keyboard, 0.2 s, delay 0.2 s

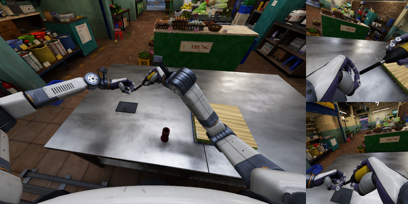R -29 312 428, -71 66 25, 23 -12 97, 27, tips 15 24 124, 23 65 125, 5 66 125, -10 43 56, -22 42 51. L -113 413 457, 76 59 -27, -31 -3 -95, 0, tips 17 -41 106, 19 -53 108, 7 -44 65, -10 -42 57, -21 -41 52. Base. Head 0 48. Camera 599, 0 74 67, 100 0 0

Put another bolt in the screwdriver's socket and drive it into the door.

R> x15 L> a1 f1 s2
